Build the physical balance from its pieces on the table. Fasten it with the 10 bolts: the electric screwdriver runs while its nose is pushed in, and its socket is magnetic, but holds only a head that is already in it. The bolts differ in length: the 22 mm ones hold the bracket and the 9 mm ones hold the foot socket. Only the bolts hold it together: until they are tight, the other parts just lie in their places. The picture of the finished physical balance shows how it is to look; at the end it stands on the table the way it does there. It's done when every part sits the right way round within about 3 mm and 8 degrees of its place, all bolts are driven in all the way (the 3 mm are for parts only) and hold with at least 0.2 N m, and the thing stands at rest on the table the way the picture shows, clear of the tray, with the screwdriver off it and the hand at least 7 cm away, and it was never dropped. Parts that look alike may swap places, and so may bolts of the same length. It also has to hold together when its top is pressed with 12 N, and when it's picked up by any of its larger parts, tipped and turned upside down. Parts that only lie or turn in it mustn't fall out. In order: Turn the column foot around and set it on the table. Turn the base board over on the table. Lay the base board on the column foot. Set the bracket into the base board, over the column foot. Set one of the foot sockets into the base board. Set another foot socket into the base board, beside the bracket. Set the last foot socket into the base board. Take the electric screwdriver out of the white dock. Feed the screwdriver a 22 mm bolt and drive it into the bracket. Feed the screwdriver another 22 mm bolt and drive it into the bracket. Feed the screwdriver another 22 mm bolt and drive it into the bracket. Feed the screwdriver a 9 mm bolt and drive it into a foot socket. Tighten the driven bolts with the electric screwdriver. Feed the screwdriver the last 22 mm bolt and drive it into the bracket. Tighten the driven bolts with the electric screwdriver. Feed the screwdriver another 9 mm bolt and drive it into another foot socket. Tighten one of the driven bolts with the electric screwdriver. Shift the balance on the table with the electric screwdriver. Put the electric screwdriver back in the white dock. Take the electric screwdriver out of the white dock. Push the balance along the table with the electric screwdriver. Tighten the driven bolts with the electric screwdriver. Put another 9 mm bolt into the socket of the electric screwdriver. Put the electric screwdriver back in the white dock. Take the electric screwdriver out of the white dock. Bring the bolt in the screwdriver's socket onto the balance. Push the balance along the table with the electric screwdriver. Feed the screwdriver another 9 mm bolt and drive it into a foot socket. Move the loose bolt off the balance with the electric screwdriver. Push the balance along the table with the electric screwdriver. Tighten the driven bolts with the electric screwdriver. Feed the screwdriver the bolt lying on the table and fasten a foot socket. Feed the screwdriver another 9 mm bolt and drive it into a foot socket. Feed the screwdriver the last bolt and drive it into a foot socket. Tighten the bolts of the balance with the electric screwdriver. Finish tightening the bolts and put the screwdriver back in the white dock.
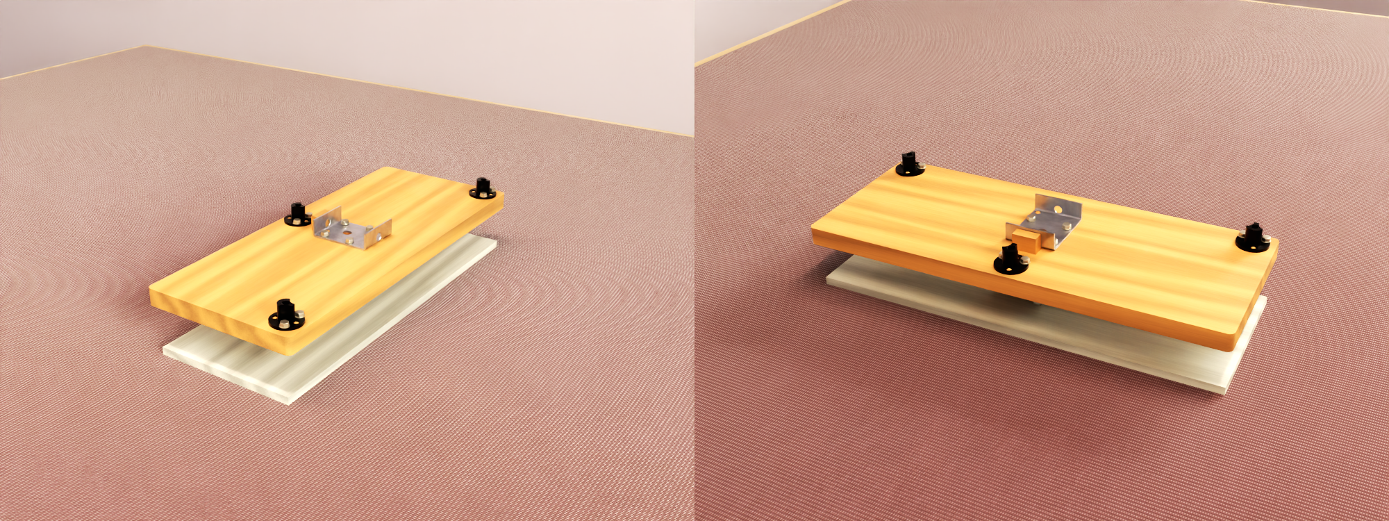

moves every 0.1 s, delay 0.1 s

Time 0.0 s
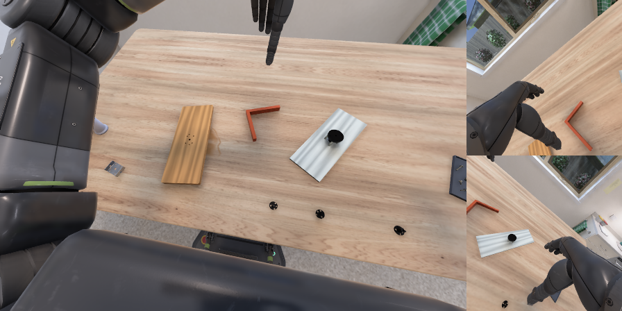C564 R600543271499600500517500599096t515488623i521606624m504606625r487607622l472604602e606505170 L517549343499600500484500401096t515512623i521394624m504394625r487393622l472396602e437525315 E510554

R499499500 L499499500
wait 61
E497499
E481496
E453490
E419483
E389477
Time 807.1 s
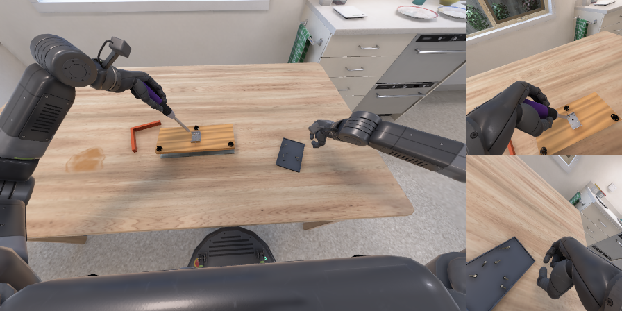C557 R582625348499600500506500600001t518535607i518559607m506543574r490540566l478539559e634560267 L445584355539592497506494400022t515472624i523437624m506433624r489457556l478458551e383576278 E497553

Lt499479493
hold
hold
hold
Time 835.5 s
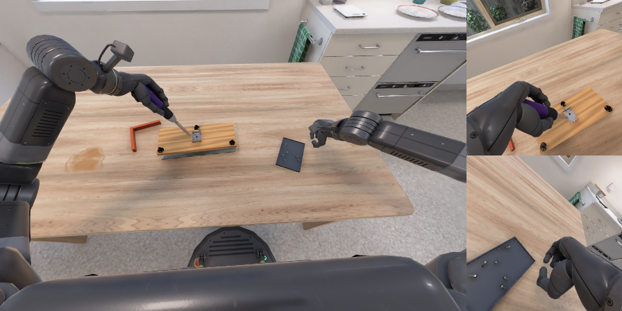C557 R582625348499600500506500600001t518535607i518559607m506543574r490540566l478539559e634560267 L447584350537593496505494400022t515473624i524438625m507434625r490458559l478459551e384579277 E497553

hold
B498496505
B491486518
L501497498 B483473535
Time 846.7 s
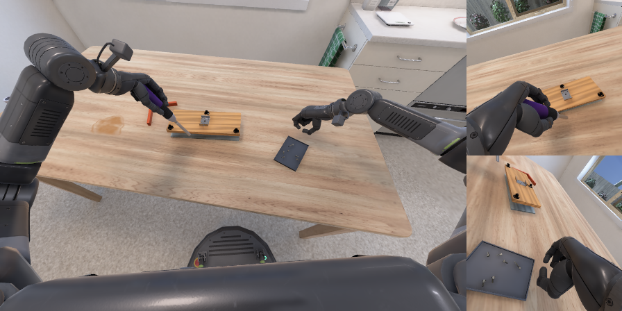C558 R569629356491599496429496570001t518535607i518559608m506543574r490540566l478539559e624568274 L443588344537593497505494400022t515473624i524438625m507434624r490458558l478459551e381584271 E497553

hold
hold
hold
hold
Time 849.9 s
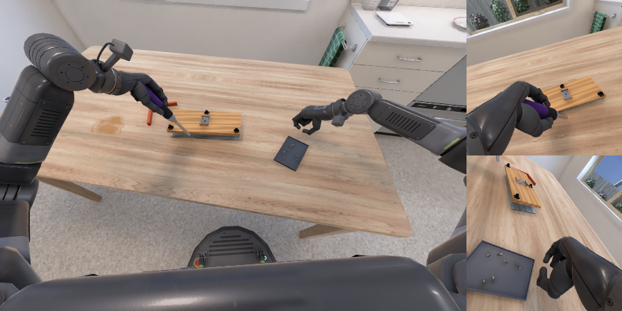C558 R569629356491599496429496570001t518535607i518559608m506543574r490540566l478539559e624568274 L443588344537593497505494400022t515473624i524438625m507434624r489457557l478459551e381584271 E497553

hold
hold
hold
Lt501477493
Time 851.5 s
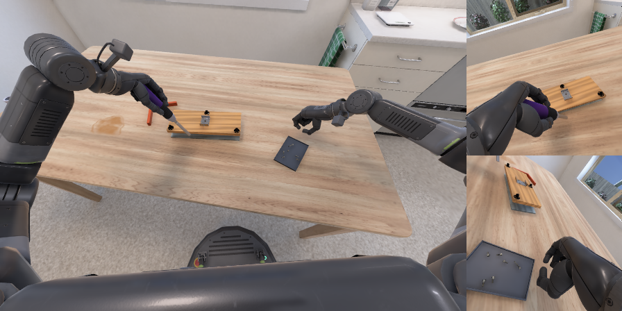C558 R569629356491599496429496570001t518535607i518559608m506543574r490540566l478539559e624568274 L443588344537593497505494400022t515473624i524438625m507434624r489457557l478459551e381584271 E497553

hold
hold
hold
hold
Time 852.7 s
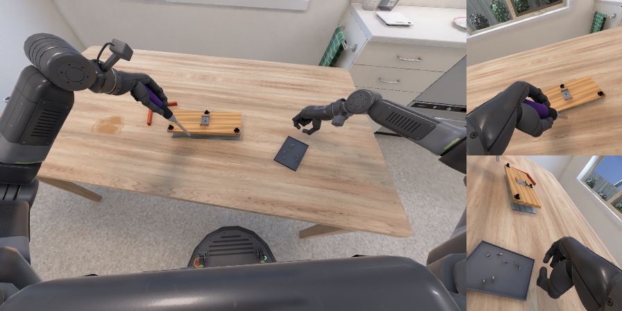C558 R569629356491599496429496570001t518535607i518559608m506543574r490540566l478539559e624568274 L443588344537593497505494400022t515473624i524438625m507434624r489457557l478459551e381584271 E497553

hold
hold
hold
hold
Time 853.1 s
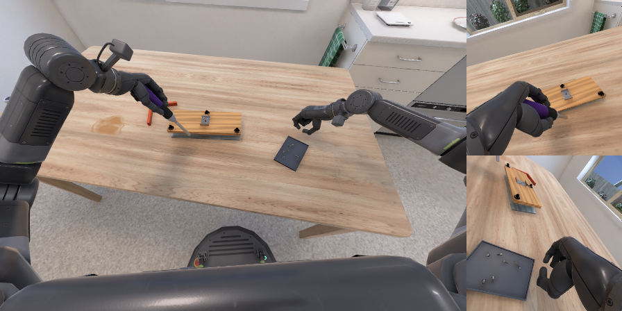C558 R569629356491599496429496570001t518535607i518559608m506543574r490540566l478539559e624568274 L443588344537593497505494400022t515473624i524438625m507434624r489457557l478459551e381584271 E497553

hold
hold
hold
hold
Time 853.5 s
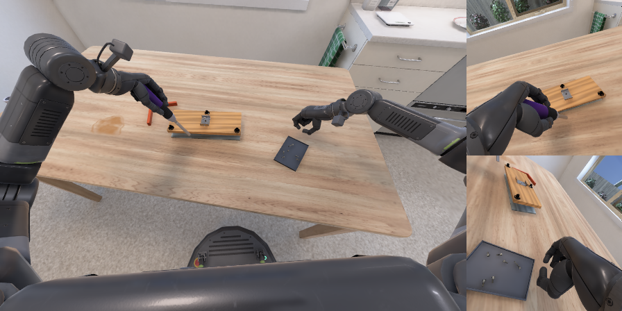C558 R569629356491599496429496570001t518535607i518559608m506543574r490540566l478539559e624568274 L443588344537593497505494400022t515473624i524438625m507434624r489457557l478459551e381584271 E497553

Lm499511496
hold
hold
hold
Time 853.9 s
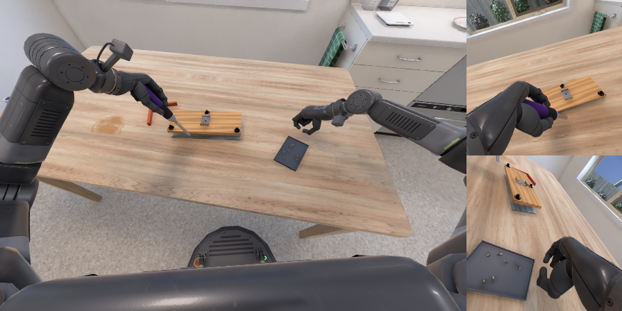C558 R569629356491599496429496570001t518535607i518559608m506543574r490540566l478539559e624568274 L443588344537593497505494400022t515473624i524438625m506434625r489457557l478459551e381584271 E497553

hold
hold
hold
hold
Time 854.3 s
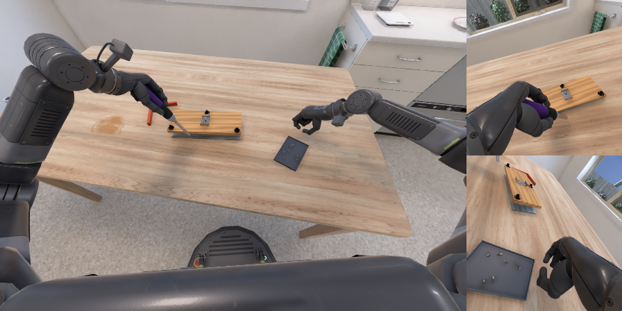C558 R569629356491599496429496570001t518535607i518559608m506543574r490540566l478539559e624568274 L443588344537593497505494400022t515473624i523438625m506434625r489457557l478459551e381584271 E497553

hold
Li498511496
hold
hold
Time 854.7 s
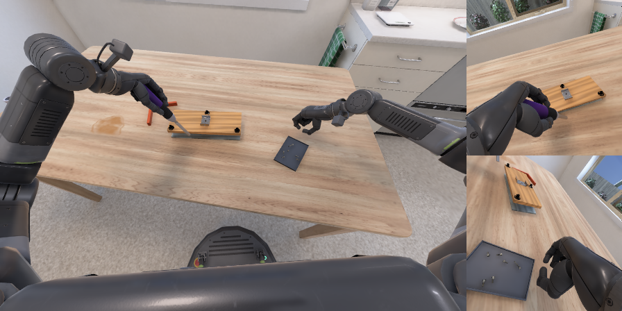C558 R569629356491599496429496570001t518535607i518559608m506543574r490540566l478539559e624568274 L443588344537593497505494400022t515473624i523438625m506434625r489457557l478459551e381584271 E497553

hold
hold
hold
hold
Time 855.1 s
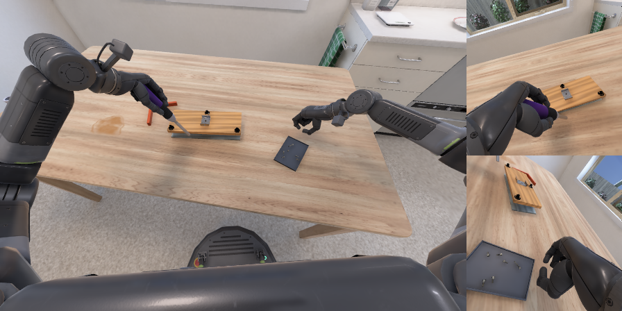C558 R569629356491599496429496570001t518535607i518559608m506543574r490540566l478539559e624568274 L443588344537593497505494400022t515473624i523438625m506434625r489457557l478459551e381584271 E497553

hold
hold
hold
hold
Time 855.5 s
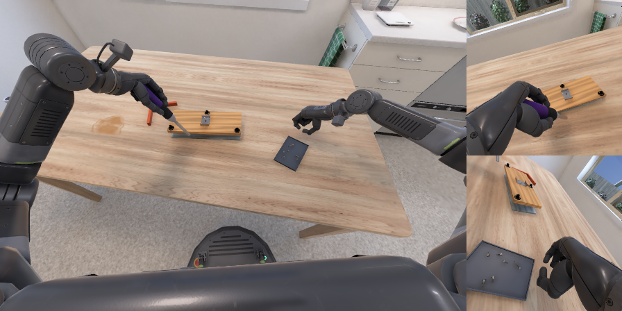C558 R569629356491599496429496570001t518535607i518559608m506543574r490540566l478539559e624568274 L443588344537593497505494400022t515473624i523438625m506434625r489457557l478459551e381584271 E497553

Lt500477492
hold
hold
hold
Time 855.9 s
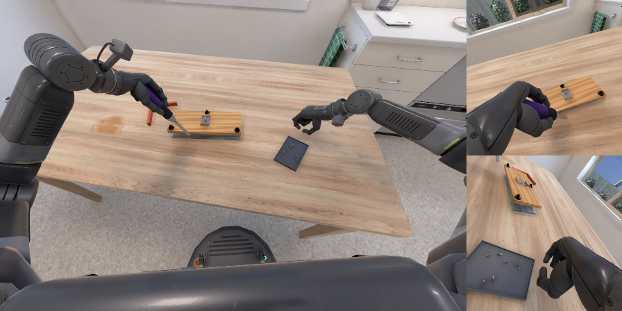C558 R569629356491599496429496570001t518535607i518559608m506543574r490540566l478539559e624568274 L443588344537593497505494400022t515473624i523438625m506434625r489457557l478459551e381584271 E497553

hold
hold
hold
hold
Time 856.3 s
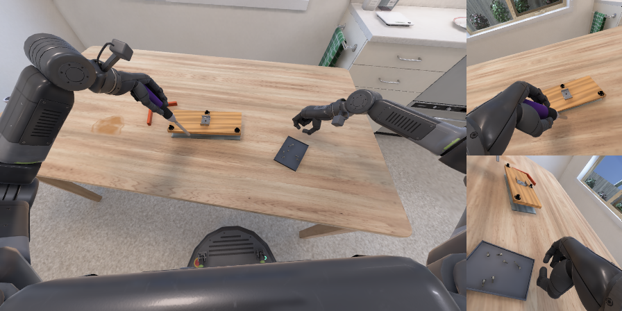C558 R569629356491599496429496570001t518535607i518559608m506543574r490540566l478539559e624568274 L443588344537593497505494400022t515473624i523438625m506434625r489457557l478459551e381584271 E497553

hold
hold
R499499499500498500500
R498500498500495500500
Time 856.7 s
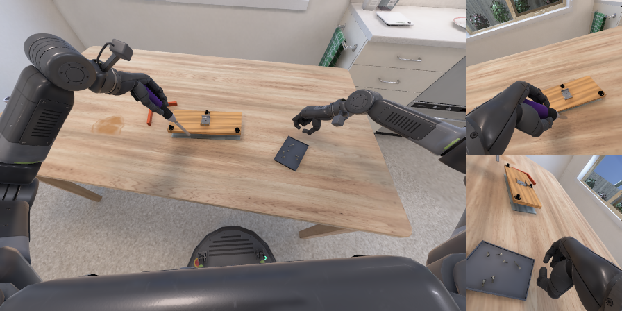C558 R569629356491599496429496570001t518535607i518559608m506543574r490540566l478539559e624568274 L443588344537593497505494400022t515473624i523438625m506434625r489457557l478459551e381584271 E497553

R497500498500489500500
R497500498500484500500
R495501497500479499500
R495502495500474499500
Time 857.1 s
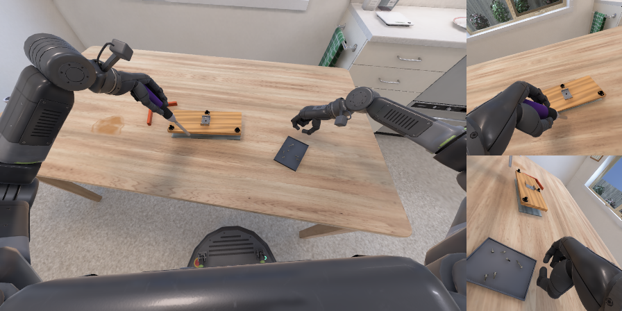C558 R568629356491599495420496560001t518535607i518559608m506543574r490540566l478539559e623569276 L443588344537593497505494400022t515473624i523438625m506434625r489457557l478459551e381584271 E497553

R494501495500471499500e485504520
R494501495500470499500
R493500495500470499500
R493502494500469499500
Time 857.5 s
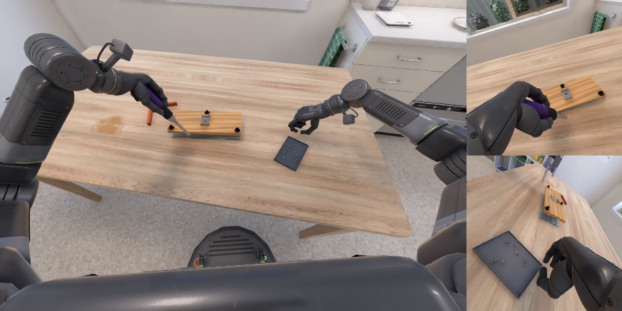C558 R566631354495600492403497526001t518535607i518559608m506543574r490540566l478539559e617571283 L443588344537593497505494400022t515473624i523438625m506434625r489457557l478459551e381584271 E497553

R494501494499469498500
R495501495499469498500
R495501495499470498500
R494502495499470498500e474498522
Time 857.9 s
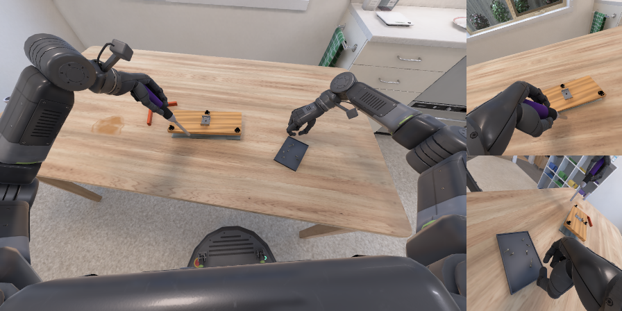C558 R564632352501600491402499483001t518535607i518559608m506543574r490540566l478539559e609573292 L443588344537593497505494400022t515473624i523438625m506434625r489457557l478459551e381584271 E497553

R494502495499469498500
R494501495499469498500
R494501494499469498500
R495501495499470498500
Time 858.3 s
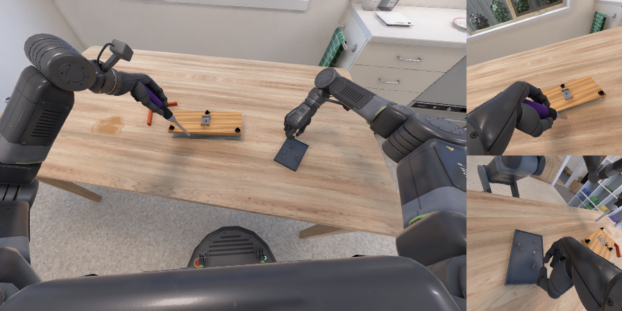C558 R561633350507599492421501439001t518535607i518559608m506543574r490540566l478539559e596573301 L443589344537593497505494400022t515473624i523438625m506434625r489457557l478459551e381584271 E497553

R495501495499470498500
R494502494498469498500e476496513
R494502494498469498500
R494501494498470498500
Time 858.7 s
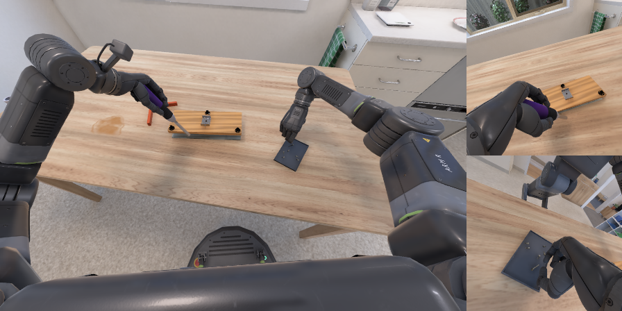C558 R560634348513599494454501411001t518535607i518559608m506543574r490540566l478539559e588572306 L443589344537593497505494400022t515473624i523438625m506434625r489457557l478459551e381583271 E497553

R495501494498471498500e484493508
R495501494498472499500e486487508
R496501495499475499500e487486507
R497501496499479499500
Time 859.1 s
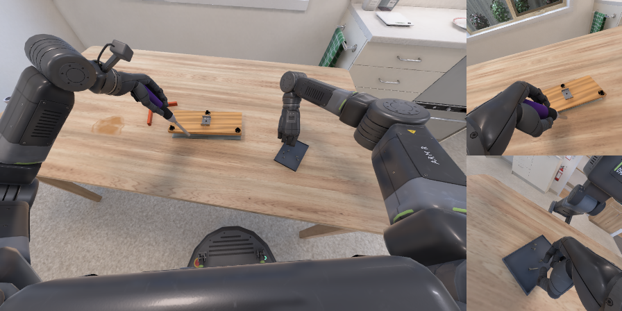C558 R558635346516599498493499400001t518535607i518559608m506543574r490540566l478539559e583568309 L443589344537593497505494400022t515473624i523438625m506434625r489457557l478459551e381583271 E497553

R498500497499485499500
R499500498499491499500
R500500499500496500500
hold
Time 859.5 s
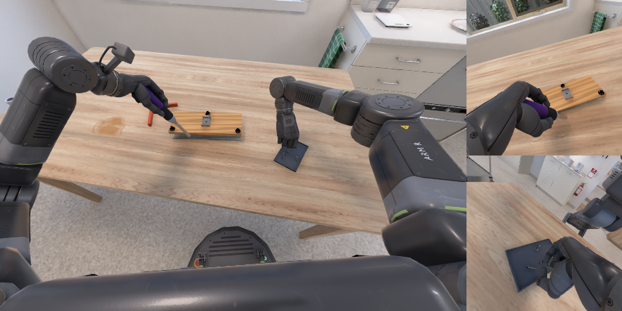C558 R561628352518598500512498401001t518535607i518559608m506543574r490540566l478539559e585559316 L447581350537593497506494400022t515473624i523438625m506434625r489457557l478459551e385576276 E497553

hold
hold
hold
hold
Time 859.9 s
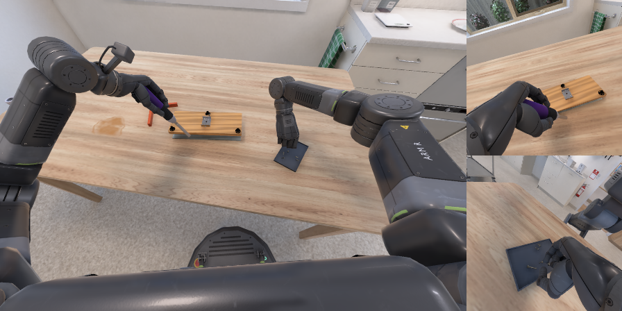C558 R561628352517598500512498401001t518535607i518559608m506543574r490540566l478539559e585559316 L447581350537593497506494400022t515473624i523438625m506434625r489457557l478459551e385576276 E497553

hold
hold
hold
Lt500477492
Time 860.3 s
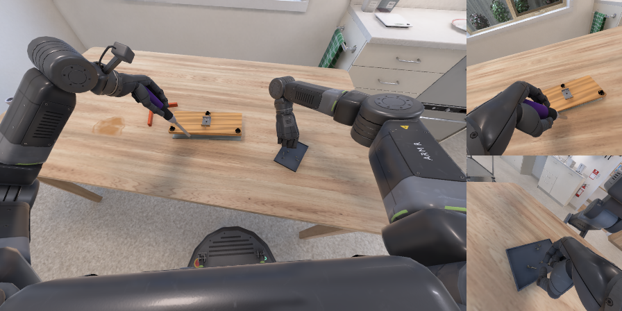C558 R561628352517598500512498401001t518535607i518559608m506543574r490540566l478539559e585560316 L447581350537593497506494400022t515473624i523438625m506434625r489457557l478459551e385576276 E497553

hold
hold
hold
hold
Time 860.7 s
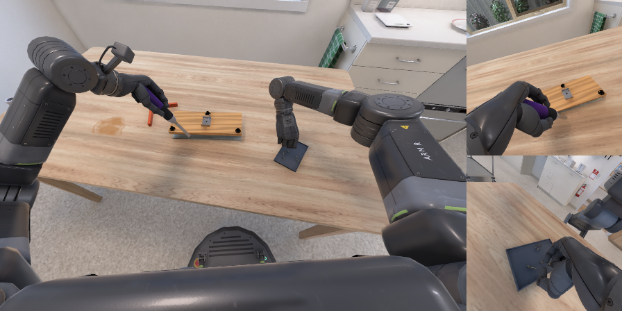C558 R561628352517598500512498401001t518535607i518559608m506543574r490540566l478539559e585560316 L447581350537593497506494400022t515473624i523438625m506434625r489457557l478459551e385576276 E497553

hold
hold
hold
hold
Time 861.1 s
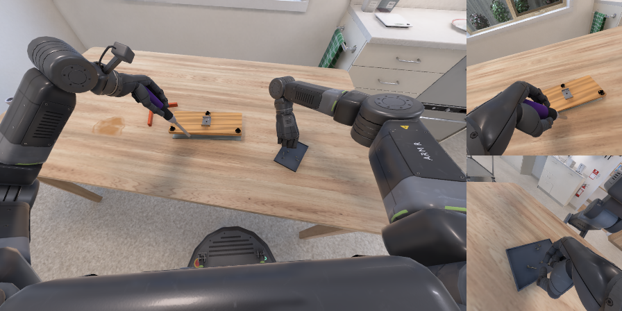C558 R561628352517598500512498401001t518535607i518559608m506543574r490540566l478539559e585560316 L447581350537593497506494400022t515473624i523438625m506434625r489457557l478459551e385576276 E497553

hold
hold
hold
hold
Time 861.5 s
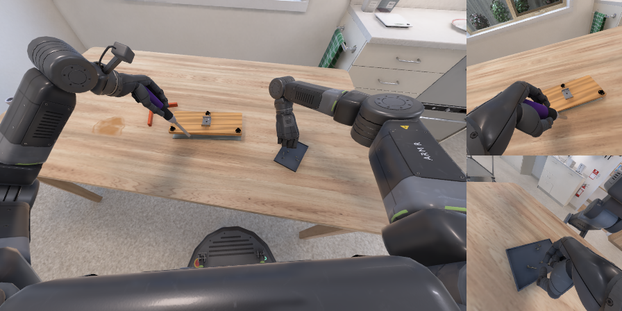C558 R561628352517598500512498401001t518535607i518559608m506543574r490540566l478539559e585560316 L447581350537593497506494400022t515473624i523438625m506434625r489457557l478459551e385576276 E497553

hold
hold
hold
hold
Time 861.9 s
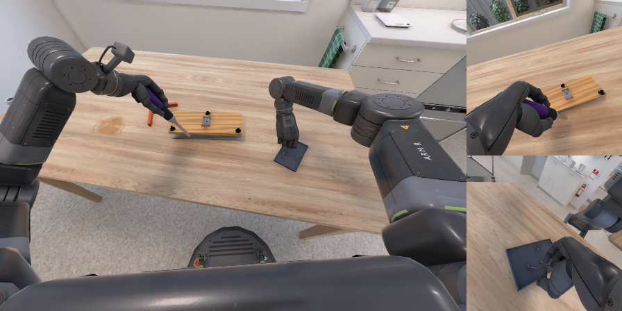C558 R561628352517598500512498401001t518535607i518559608m506543574r490540566l478539559e585560316 L447581350537593497506494400022t515473624i523438625m506434625r489457557l478459551e385576276 E497553

hold
hold
hold
hold
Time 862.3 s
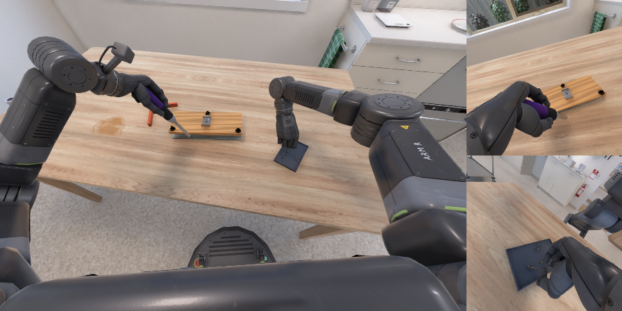C558 R561628352517598500512498401001t518535607i518559608m506543574r490540566l478539559e585560316 L447581350537593497506494400022t515473624i523438625m506434625r489457557l478459551e385576276 E497553

hold
hold
hold
hold
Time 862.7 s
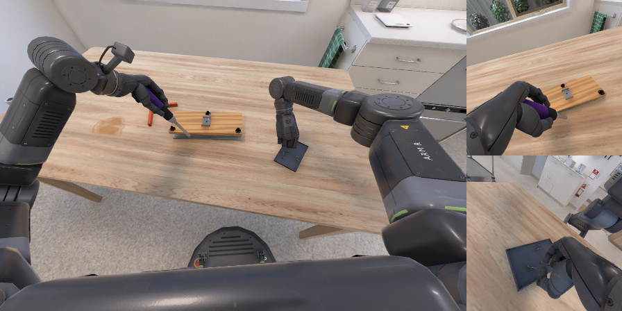C558 R561628352517598500512498401001t518535607i518559608m506543574r490540566l478539559e585560316 L447581350537593497506494400022t515473624i523438625m506434625r489457557l478459551e385576276 E497553

hold
hold
hold
hold
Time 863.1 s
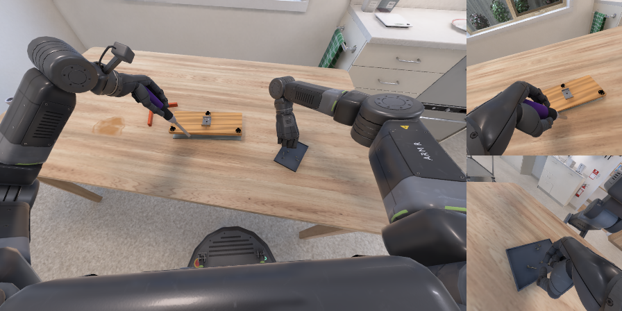C558 R561628352517598500512498401001t518535607i518559608m506543574r490540566l478539559e585560316 L447581350537593497506494400022t515473624i523438625m506434625r489457557l478459551e385576276 E497553

hold
hold
R501499499
R503501499 Lt499477492
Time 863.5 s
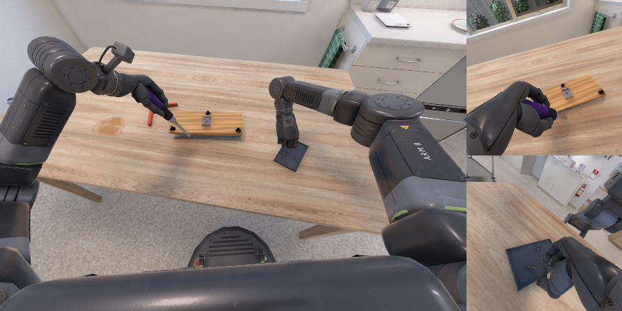C558 R561628352517598500512498401001t518535607i518559608m506543574r490540566l478539559e585560316 L447581350537593497506494400022t515473624i523438625m506434625r489457557l478459551e385576276 E497553

R507504500
R511509501
R513511502500499500500
R511512502
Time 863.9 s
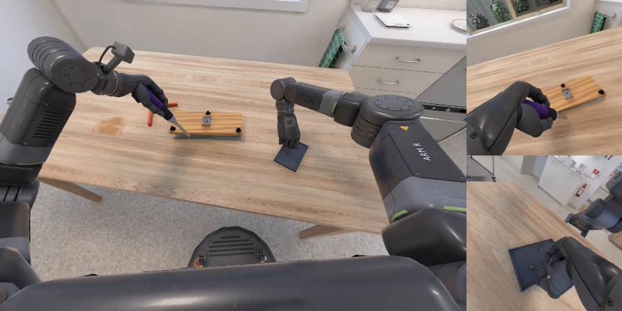C558 R563630352517598500512498401001t518535607i518559608m506543574r490540566l478539559e585560315 L447581350537593497506494400022t514473624i523438625m506434625r489457557l478459551e385576276 E497553

R508511501
R504509500
R502506499
hold
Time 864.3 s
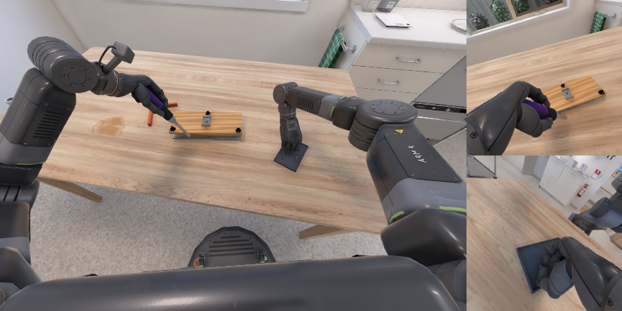C558 R566635353517598500513498401001t518535607i518559608m506543574r490540566l478539559e585563315 L447581350537593497506494400022t514473624i523438625m506434625r489457557l478459551e385576276 E497553

R500500499
hold
hold
Lt500477492
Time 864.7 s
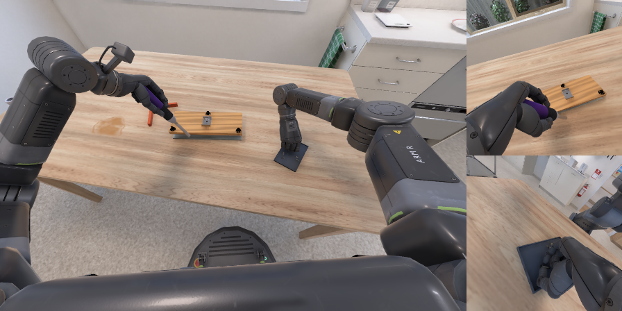C558 R566636353517598500513498401001t518535607i518559608m506543574r490540566l478539559e584563315 L447581350537593497506494400022t514473624i523438625m506434625r489457557l478459551e385576276 E497553

hold
hold
hold
hold
